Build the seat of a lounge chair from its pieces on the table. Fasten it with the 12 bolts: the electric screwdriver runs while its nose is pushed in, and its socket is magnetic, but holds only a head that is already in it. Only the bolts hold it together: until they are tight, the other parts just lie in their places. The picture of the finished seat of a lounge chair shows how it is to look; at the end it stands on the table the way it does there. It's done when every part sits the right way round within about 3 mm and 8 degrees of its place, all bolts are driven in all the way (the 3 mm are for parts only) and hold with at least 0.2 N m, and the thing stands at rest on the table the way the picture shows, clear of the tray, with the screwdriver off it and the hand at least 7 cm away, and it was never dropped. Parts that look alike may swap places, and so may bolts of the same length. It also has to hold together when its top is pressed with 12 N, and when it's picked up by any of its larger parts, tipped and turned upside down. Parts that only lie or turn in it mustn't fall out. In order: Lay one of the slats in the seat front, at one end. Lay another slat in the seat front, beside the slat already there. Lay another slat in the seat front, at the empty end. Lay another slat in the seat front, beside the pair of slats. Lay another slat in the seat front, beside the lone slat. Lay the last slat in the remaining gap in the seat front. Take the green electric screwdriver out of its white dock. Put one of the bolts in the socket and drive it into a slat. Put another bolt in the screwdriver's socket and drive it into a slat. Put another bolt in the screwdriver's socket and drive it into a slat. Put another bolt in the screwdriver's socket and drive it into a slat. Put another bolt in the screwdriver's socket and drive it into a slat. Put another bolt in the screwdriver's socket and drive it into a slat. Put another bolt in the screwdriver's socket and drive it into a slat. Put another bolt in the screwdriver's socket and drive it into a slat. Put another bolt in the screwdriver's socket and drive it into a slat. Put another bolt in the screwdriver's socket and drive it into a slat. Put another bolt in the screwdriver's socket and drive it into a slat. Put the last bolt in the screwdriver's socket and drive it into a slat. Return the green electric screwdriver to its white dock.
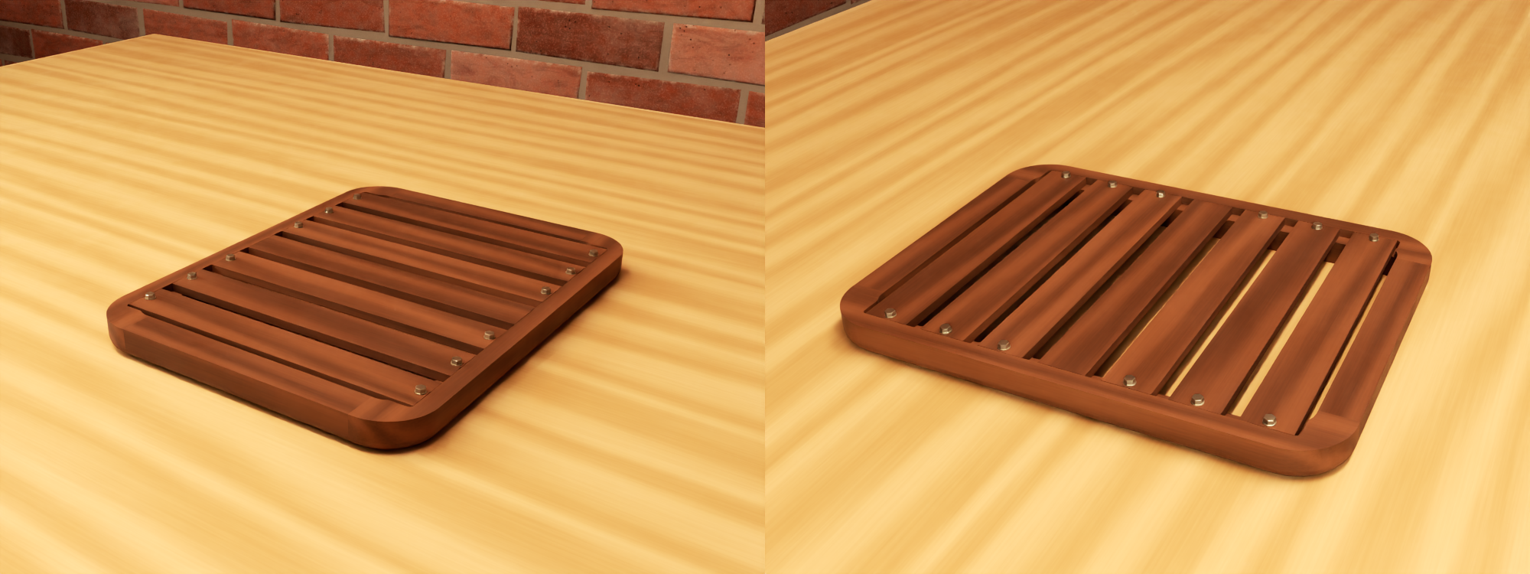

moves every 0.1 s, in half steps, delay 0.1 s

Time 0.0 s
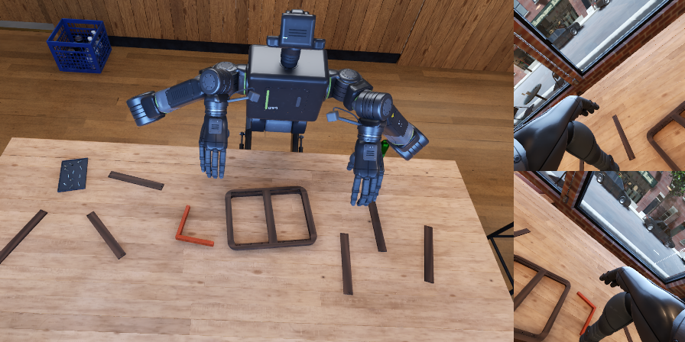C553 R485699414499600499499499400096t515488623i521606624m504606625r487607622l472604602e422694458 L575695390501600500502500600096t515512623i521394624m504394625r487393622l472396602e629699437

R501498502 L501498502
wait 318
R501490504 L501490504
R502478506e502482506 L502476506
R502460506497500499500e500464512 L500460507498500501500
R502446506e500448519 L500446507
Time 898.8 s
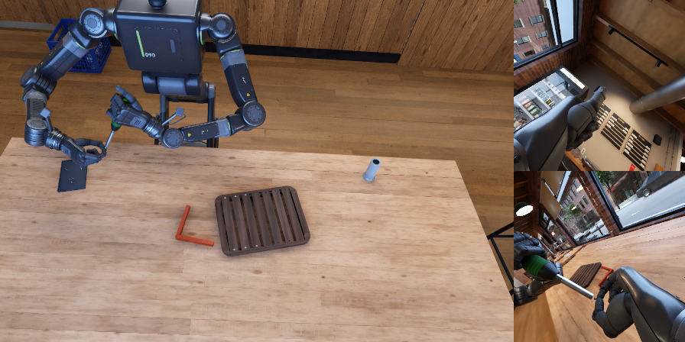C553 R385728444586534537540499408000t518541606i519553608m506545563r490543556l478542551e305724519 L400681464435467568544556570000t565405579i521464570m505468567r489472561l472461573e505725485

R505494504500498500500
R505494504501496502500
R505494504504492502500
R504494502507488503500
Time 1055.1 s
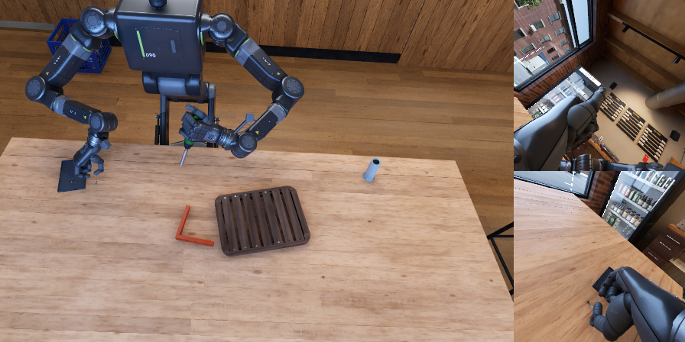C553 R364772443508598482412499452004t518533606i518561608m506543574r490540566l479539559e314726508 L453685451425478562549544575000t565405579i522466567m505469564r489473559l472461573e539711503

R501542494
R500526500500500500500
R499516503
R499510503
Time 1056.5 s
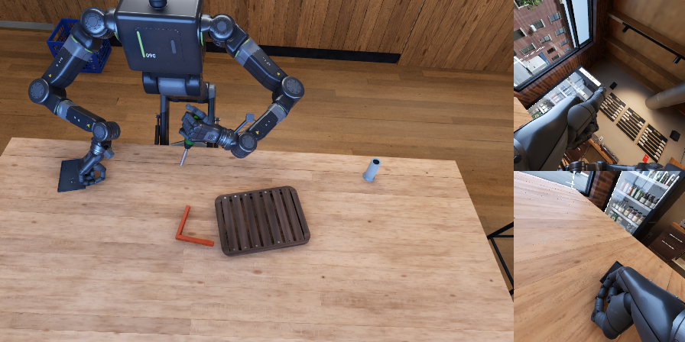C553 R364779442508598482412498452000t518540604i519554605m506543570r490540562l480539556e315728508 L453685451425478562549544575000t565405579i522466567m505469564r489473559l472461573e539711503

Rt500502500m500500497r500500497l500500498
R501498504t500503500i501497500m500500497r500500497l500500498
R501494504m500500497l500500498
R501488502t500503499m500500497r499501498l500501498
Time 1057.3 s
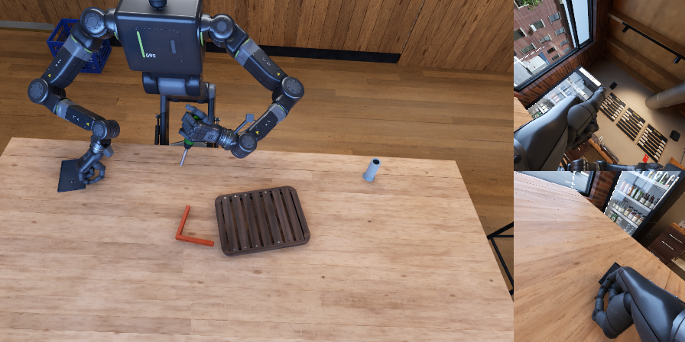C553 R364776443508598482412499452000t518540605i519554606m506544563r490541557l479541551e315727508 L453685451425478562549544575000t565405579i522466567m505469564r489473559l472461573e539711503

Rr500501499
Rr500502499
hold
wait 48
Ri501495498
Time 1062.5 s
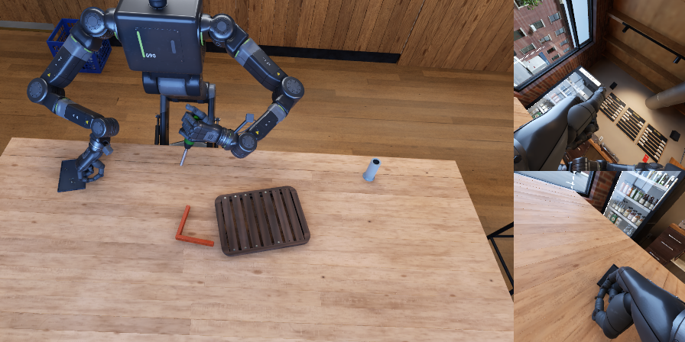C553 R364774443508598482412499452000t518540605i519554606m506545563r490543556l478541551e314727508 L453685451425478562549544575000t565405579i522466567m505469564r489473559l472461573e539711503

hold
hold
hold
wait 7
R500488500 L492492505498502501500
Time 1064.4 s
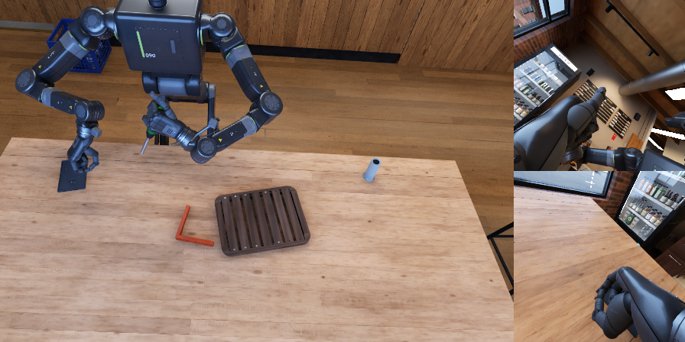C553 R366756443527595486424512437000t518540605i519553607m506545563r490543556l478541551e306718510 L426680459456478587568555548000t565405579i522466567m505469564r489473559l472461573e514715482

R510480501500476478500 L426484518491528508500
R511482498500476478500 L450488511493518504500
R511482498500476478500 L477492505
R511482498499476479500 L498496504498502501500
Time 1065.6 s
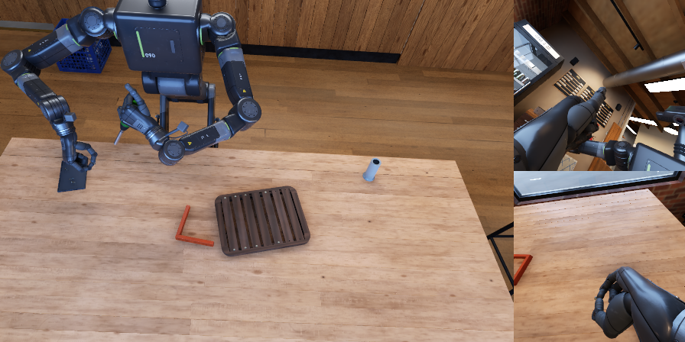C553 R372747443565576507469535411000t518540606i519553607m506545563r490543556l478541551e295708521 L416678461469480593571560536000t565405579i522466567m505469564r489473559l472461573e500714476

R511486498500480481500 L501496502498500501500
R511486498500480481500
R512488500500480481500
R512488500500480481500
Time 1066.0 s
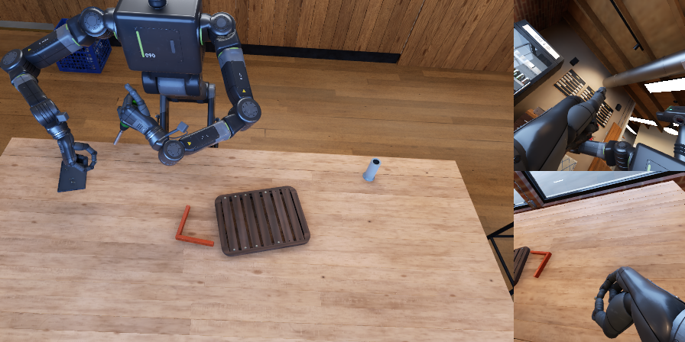C553 R374744443572567517487537408000t518540606i519553607m506545563r490543556l478541551e295708521 L416678461469480593571560536000t565405579i522466567m505469564r489473559l472461573e500714476

R512486500500478481500
R511484498500478481500 L502498503
R512484497500476478500
R513484498500476478500
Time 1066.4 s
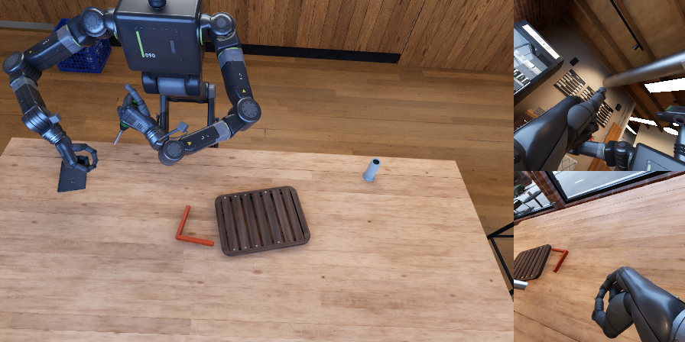C553 R375742443577557528506538408000t518540606i519553607m506545563r490543556l478541551e297711519 L416678461469480593571560536000t565405579i522466567m505469564r489473559l472461573e500714476

R516482499499476477500
R516482499499476479500
R516484499500476478500
R516484499500476478500
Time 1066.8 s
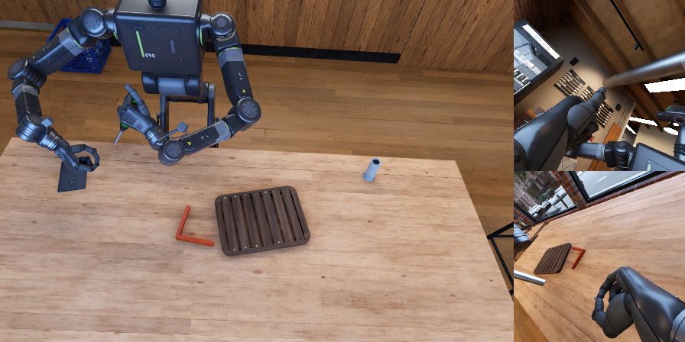C553 R378738442579546541526535410000t518540606i519553607m506545563r490543556l478541551e301715515 L416678461469480593571560536000t565405579i522466567m505469564r489473559l472461573e500714476

R517484501500476478500
R522480500499476479500
R525478502500476481500
R534472504500478481500
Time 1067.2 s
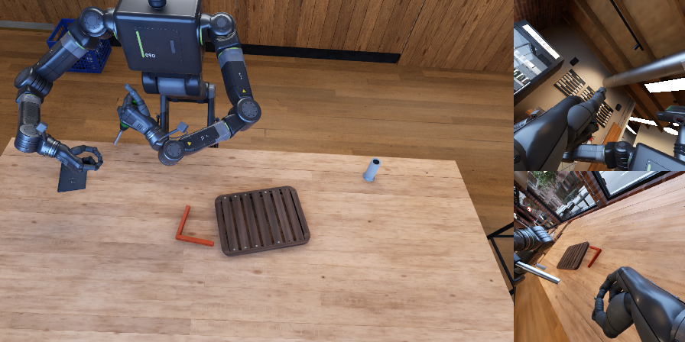C553 R381735443577535554545530416000t518540606i519553607m506545563r490543556l478541551e307719509 L416678461469480593571560536000t565405579i522466567m505469564r489473559l472461573e500714476

R548460507501478480500
R552456509501482483500
R543464510
R529474507
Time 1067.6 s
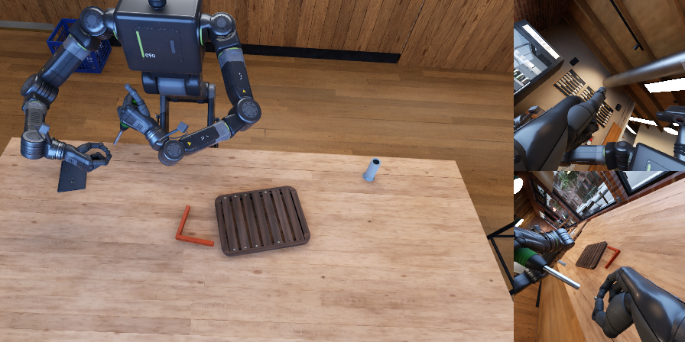C553 R389727444573526563558524422000t518540606i519553607m506545563r490543556l478541551e313722504 L416678461469480593571560536000t565405579i522466567m505469564r489473559l472461573e500714476

R518484505
R512490504
R508494504
R505496504
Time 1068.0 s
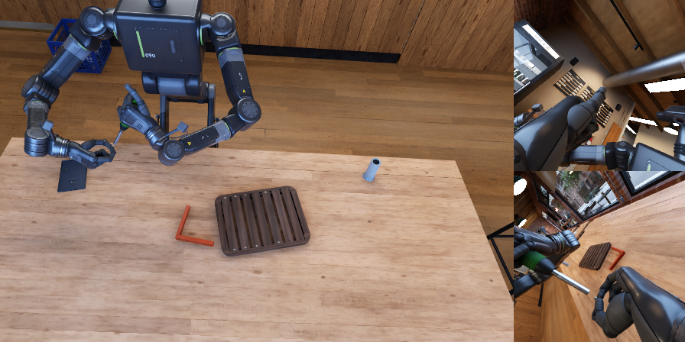C553 R392725444573526563558524422000t518540606i519553607m506545563r490543556l478541551e313721503 L416678461469480593571560536000t565405579i522466567m505469564r489473559l472461573e500714476

hold
hold
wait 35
R503496501500498500500
R506494498504492502500
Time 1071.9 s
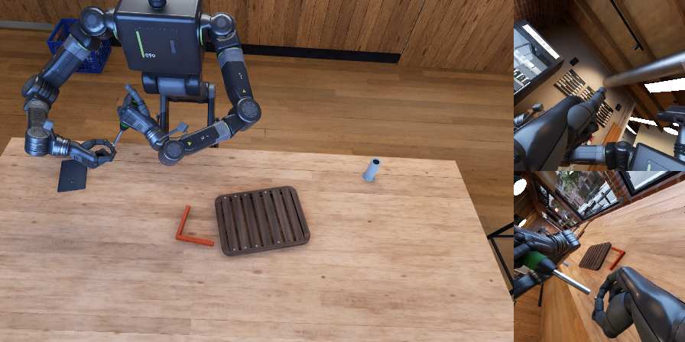C553 R392725444573526563558524422000t518540606i519553607m506545563r490543556l478541551e313721503 L416678461469480593571560536000t565405579i522466567m505469564r489473559l472461573e500714476

R508492495508486502500
R509490496511482502500
R507490500511482502500
R505492504507488500500
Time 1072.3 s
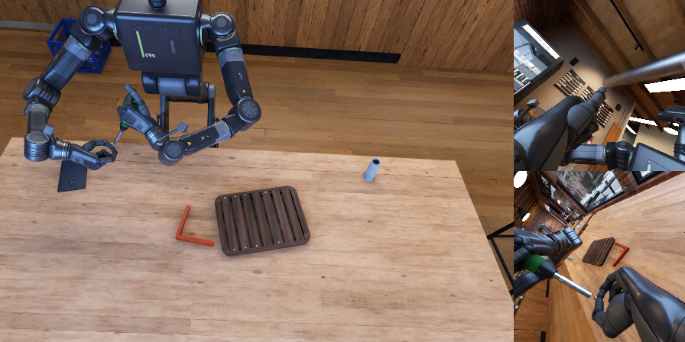C553 R393724444567523571565529430000t518540606i519553607m506545563r490543556l478541551e317720498 L416678461469480593571560536000t565405579i522466567m505469564r489473559l472461573e500714476

R502496503503494501500
hold
hold
hold
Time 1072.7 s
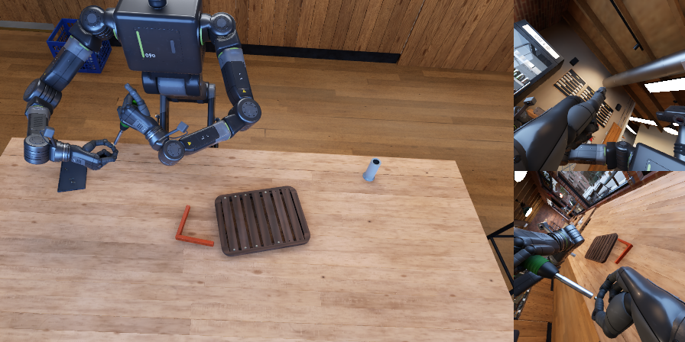C553 R393723444564522574567531433000t518540606i519553607m506545563r490543556l478541551e319719496 L416678461469480593571560536000t565405579i522466567m505469564r489473559l472461573e500714476

hold
hold
hold
Rt501505497
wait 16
Ri501496498
hold
hold
hold
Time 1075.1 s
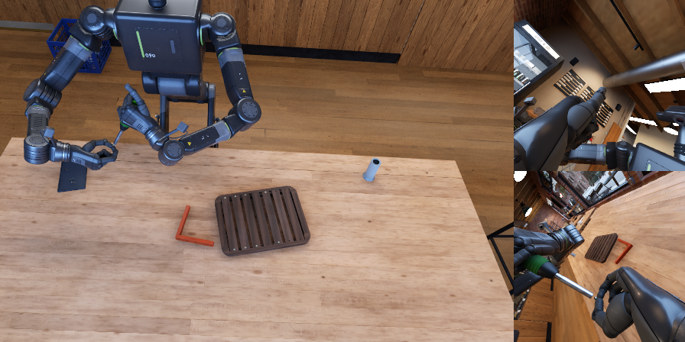C553 R393723444564522574567531433000t519540606i520553607m506545563r490543556l478541551e319719496 L416678461469480593571560536000t565405579i522466567m505469564r489473559l472461573e500714476

hold
R504496502
R507494503500502500500
R508492504
R507492503
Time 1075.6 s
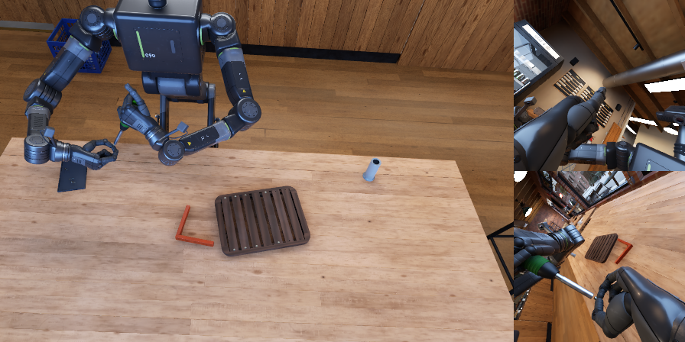C553 R393723444564521574567531433000t519540606i520553607m506545563r490543556l478541551e319720496 L416678461469480593571560536000t565405579i522466567m505469564r489473559l472461573e500714476

R505494504500498500500
R504494502503494501500
R504496502506490501500
R503494501507486500500
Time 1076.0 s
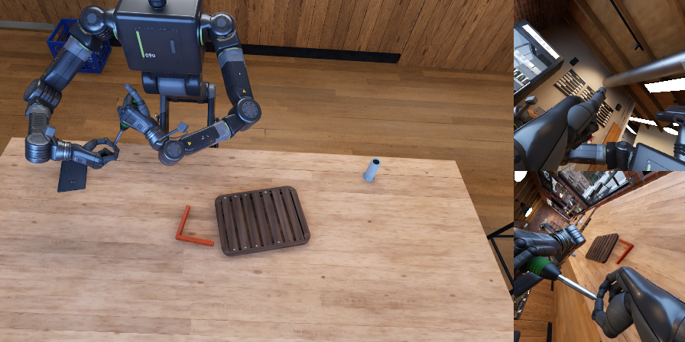C553 R394722444563521575568532434000t519540606i520553607m506545563r490543556l478541551e320719494 L416678461469480593571560536000t565405579i522466567m505469564r489473559l472461573e500714476

R504494499510484501500
R504494499510482501500
R507496500511482502500
R507496500510482501500
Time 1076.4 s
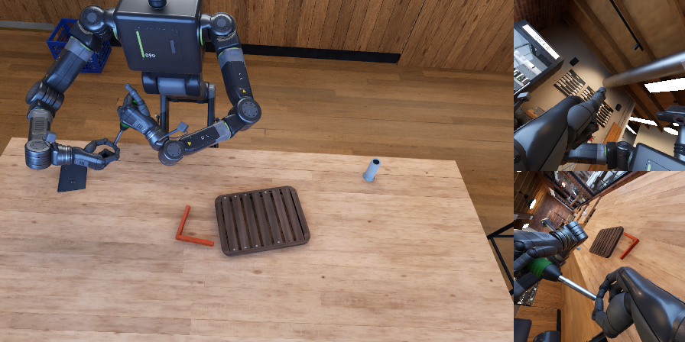C553 R394722444554516583575536445000t518540606i520553607m506545563r490543556l478541551e325717489 L416678461469480593571560536000t565405579i522466567m505469564r489473559l472461573e500714476

R505496504506490501500
R503496505498502501500e494496502
R499496506493512500500
R498496504490516499500
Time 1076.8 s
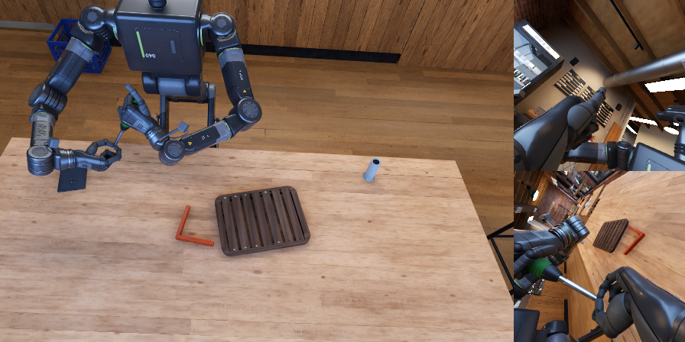C553 R394721444550514585577538448000t518540606i520553607m506545563r490543556l478541551e326717488 L416678461469480593571560536000t565405579i522466567m505469564r489473559l472461573e501714476

R498498504492512498500
R497502502
R496508501500500500500
R493514500503494501500
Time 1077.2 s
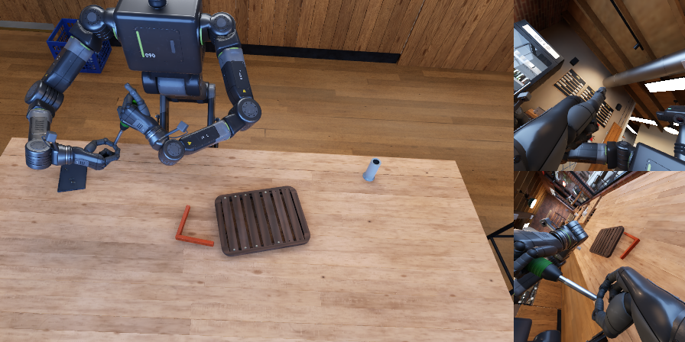C553 R394722444556517581573535442000t519540606i520553607m506545563r490543556l478541551e323718491 L416678461469480593571560536000t565405579i522466567m505469564r489473559l472461573e500714476

R491520501503494501500 Li500498494
R488520500
R491514501t501506497i500495498
R497506502t499505498
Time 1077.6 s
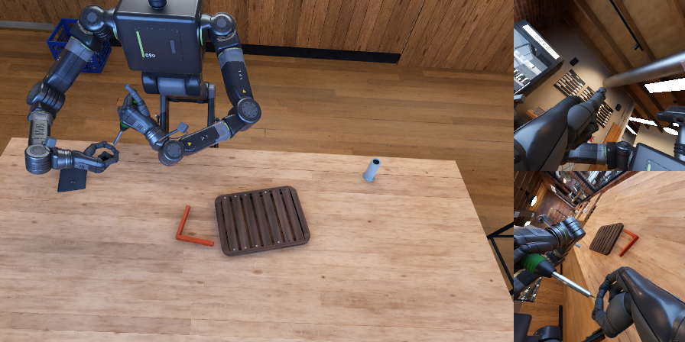C553 R391726443554516583575536445000t519541605i520552606m506545563r490543556l478541551e324718490 L416678461469480593571560536000t565405579i522466567m505469564r489473559l472461573e500714476

hold
R501496502t500506497i501496498
Ri501495498
hold
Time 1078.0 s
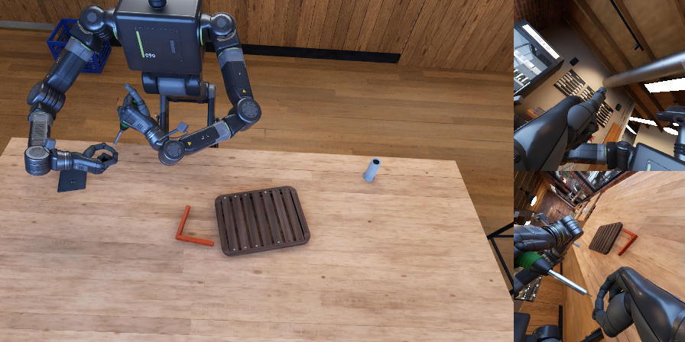C553 R391726443554516583575536445000t518542606i519551607m506545562r490543556l478541551e324718490 L416678461469480593571560536000t565405579i522466567m505469564r489473559l472461573e500714476

hold
Ri501495497
Rt500507496
hold
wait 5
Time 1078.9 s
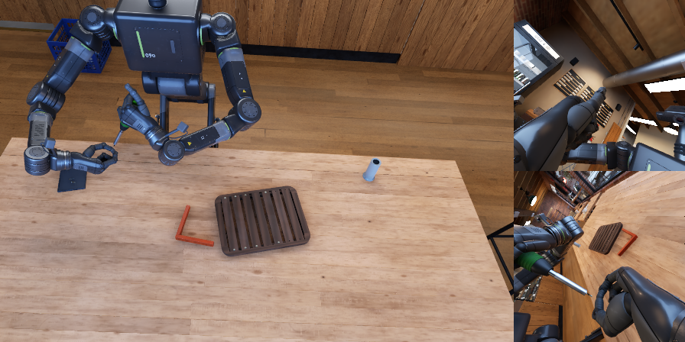C553 R391726443554516583575536445000t518542606i520551607m506545563r490543556l478541551e324718490 L416678461469480593571560536000t565405579i522466567m505469564r489473559l472461573e500714476

hold
hold
hold
hold
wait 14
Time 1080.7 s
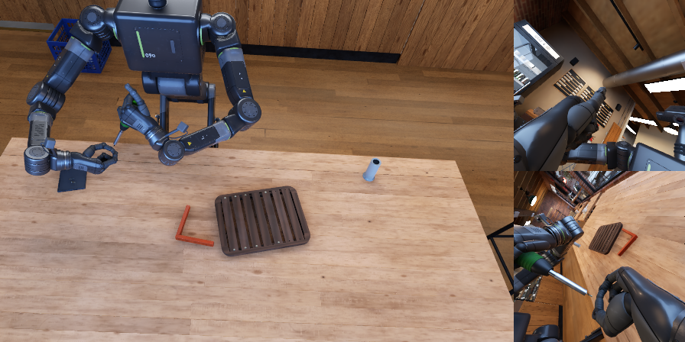C553 R391726443554516583575536445000t518542606i520551607m506545563r490543556l478541551e324718490 L416678461469480593571560536000t565405579i522466567m505469564r489473559l472461573e500714476

hold
hold
hold
hold
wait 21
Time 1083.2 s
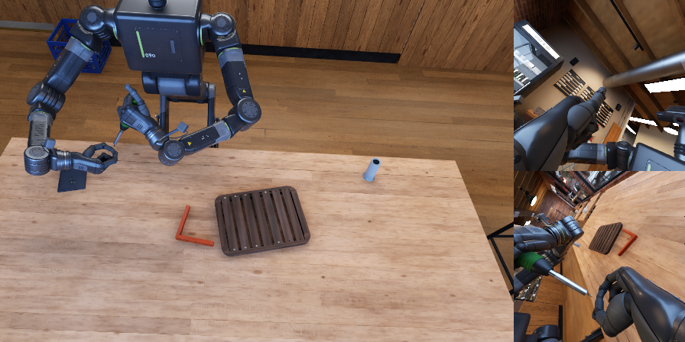C553 R391726443554516583575536445000t518542606i520551607m506545562r490543556l478541551e324718490 L416678461469480593571560536000t565405579i522466567m505469564r489473558l472461573e500714476

hold
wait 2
R496500498
R486504493
R471502481 L518504498499496498500
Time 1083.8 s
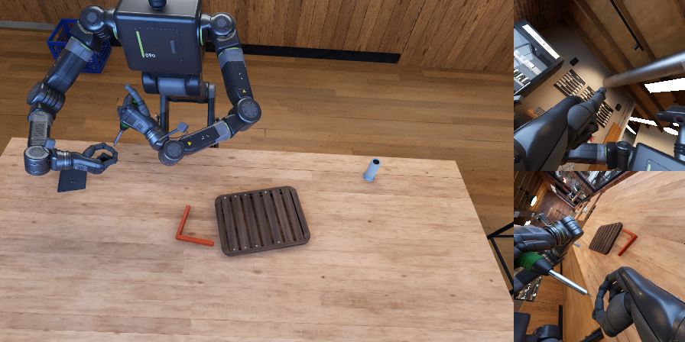C553 R390726443554516583575536445000t518542606i520551607m506545563r490543556l478541551e325718490 L416678461469480593571560536000t565405579i522466567m505469564r489473558l472461573e500714476

R454494470 L542514491502488496500
R455496475502508506500t500504497i500497498m500500502r500499501l500500501 L574522485504480492500
R467504493503520515500t499498499i499503500m500499506r500499502 L596528485508474490500
R469514508505534526500t499493501i499508501m500498508r500498505l501498505 L607530488508472487500
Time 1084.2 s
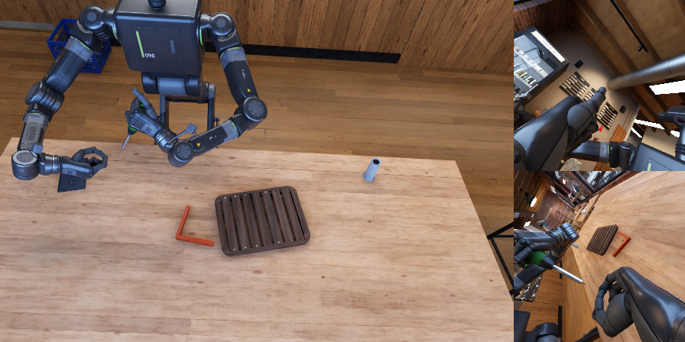C553 R382727438556516581572538442000t518542606i520551607m506545564r490543556l478541551e323715490 L425681458460479589570556545000t565405579i522466567m505469564r489473558l472461573e513715482

R466516513506544532500t499492501i498509501m500499505r500498509l501498508 L606530490508472487500
R461518514506548534500 L605524489507472488500
R462522515507550536500t500497500m500500502 L603526485507472488500
R462522515507550536500i500501500l500500501 L603526485508472487500
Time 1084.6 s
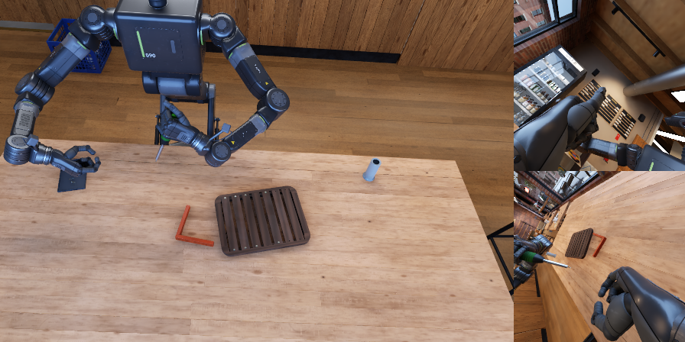C553 R377731439573527563543554427003t517534607i518560608m506543570r490540565l479539559e308713503 L444687455441477578564547561000t565405579i522466567m505469564r489473558l472461573e532713495

R464520514507550536500m500500502 L600526485508472487500
R465520516507550536500m500500502e445456558 L601526486508472487500
R466520517507550536500m500500502 L599526487508472487500
R465520516507550536500m500501502 L601528486508472487500
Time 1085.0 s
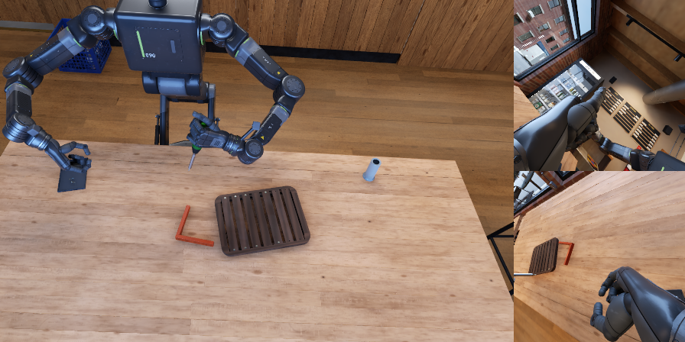C553 R371736441581544538502563422004t517533607i518561608m506543573r490540566l479539559e297706515 L463693451425479563554537576000t565405579i522466567m505469564r489473558l472461573e544708508

R464518514509550535500 L603530483507472488500
R466520513509550535500 L605530481508472487500
R467520512507550536500 L600526485508472487500
R467520512507550536500 L599524487508472487500
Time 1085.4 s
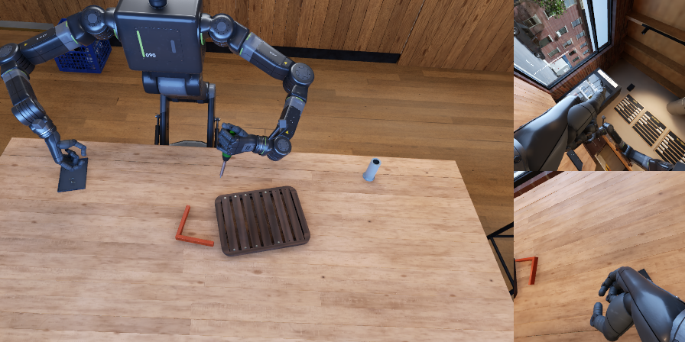C553 R364741443577562513461563432004t517533607i518561608m507544574r490540566l479539559e293700520 L483699446413482546540528587000t565405579i522466567m505469564r489473558l472461573e551702518

R467520512507550536500 L597522487508472487500
R468522514507552536500 L597526484508472487500
R469520511507552536500 L593532482508472487500
R471520510509550535500 L588542485508472487500
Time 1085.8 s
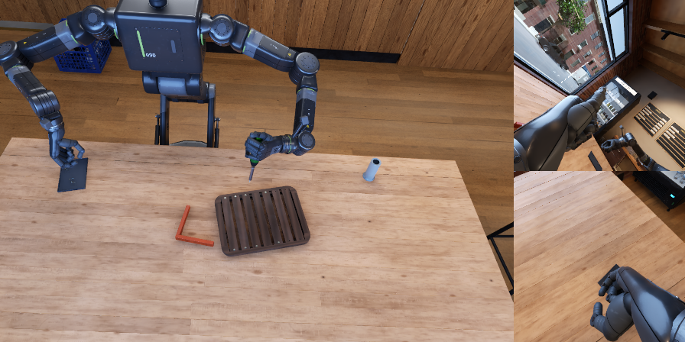C553 R358746444560579492427551455004t517533607i518561608m507544574r490540566l479539559e294701518 L502705442404487527524519595000t565405579i522466566m505469564r489473558l472461573e555698524

R471520510510550537500 L583550488507474488500
R472522511510550537500 L561550494506482491500
R472522509508550538500 L528542499
R472526509508550538500 L501528502
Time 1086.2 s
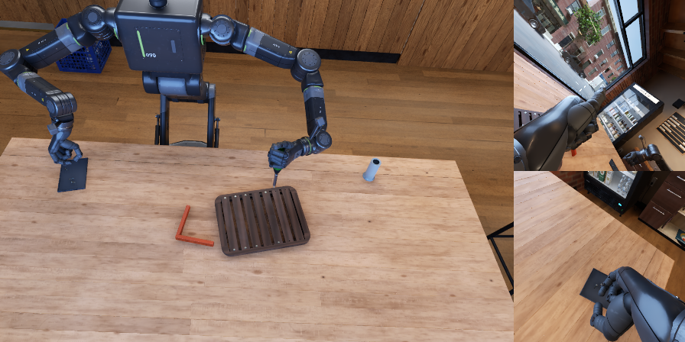C553 R351751445535592481407532486004t517533607i518561608m507544574r490540566l479539559e299706510 L516715439401492511510513599000t565405579i522466566m505469564r489473558l472461573e555698526

R474530508510552537500e546524446 L494516502
R475538509509550535500e542494439 L496506501
R472546509509550535500e537464433
R474546508506538527500e530466447 L497500502501500497500
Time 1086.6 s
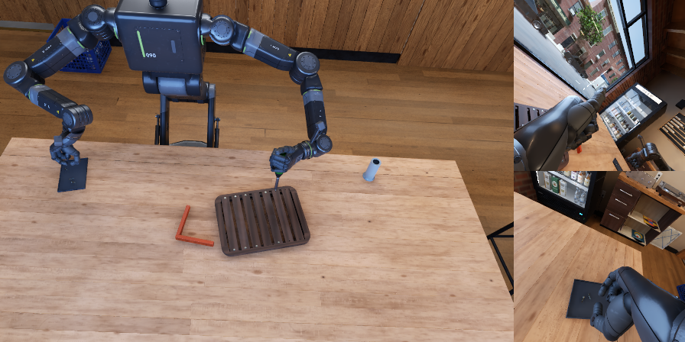C553 R345758445504598479402509520004t517533607i518561608m507544574r490540566l479539559e307705499 L516719439401492512510513599000t565405579i522466566m505469564r489473558l472461573e554700525

R483542507503520515500
R493532504
R498520504 L498494504
R499510503502500499500
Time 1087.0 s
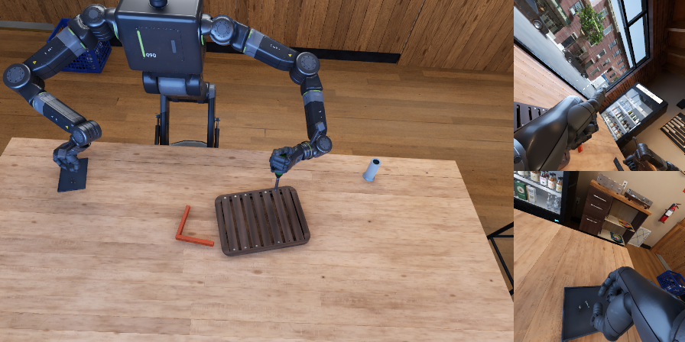C553 R342766446492598481406499533004t517533607i518561608m507544574r490540566l479539559e309705496 L516719439401493512511513599000t565405579i522466566m505469564r489473558l472461573e554700525

R498506504
R497504502
hold
hold
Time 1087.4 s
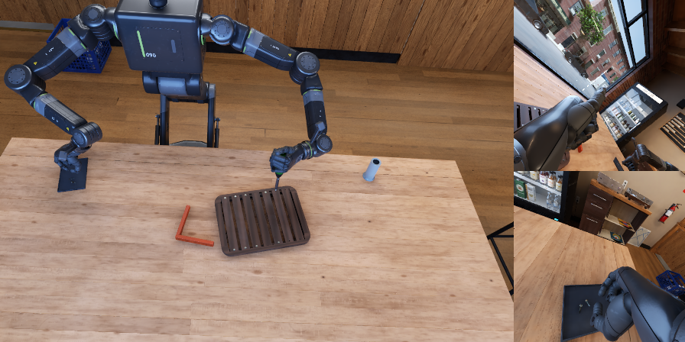C553 R342768446492598482406499533004t517533607i518561608m507544574r490540566l479539559e310705496 L516719439401493511510513599000t565405579i522466566m505469564r489473558l472461573e554700525

R498498501
hold
L498496501
hold
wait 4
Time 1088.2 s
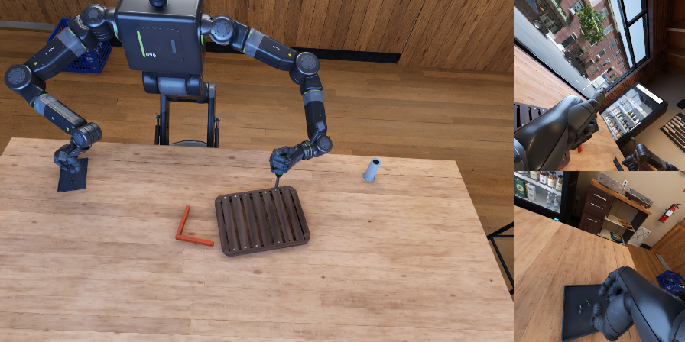C553 R342768446492598482406499533004t517533607i518561608m507544574r490540566l479539559e310705496 L516719439401493512511513599000t565405579i522466566m505469564r489473558l472461573e554700525

hold
hold
hold
hold
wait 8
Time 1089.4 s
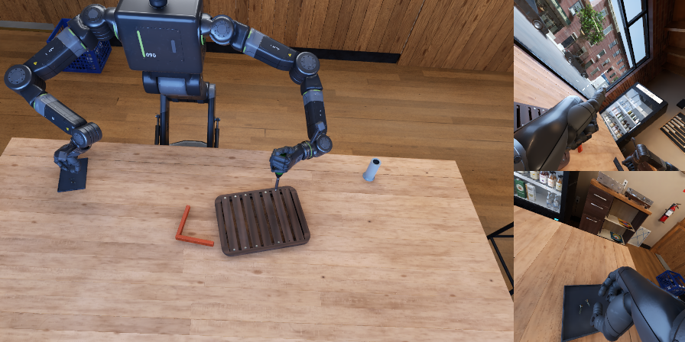C553 R342768446492598482406499533004t517533607i518561608m507544574r490540566l479539559e310705496 L516719439401493511510513599000t565405579i522466566m505469564r489473558l472461573e554700525

hold
hold
hold
hold
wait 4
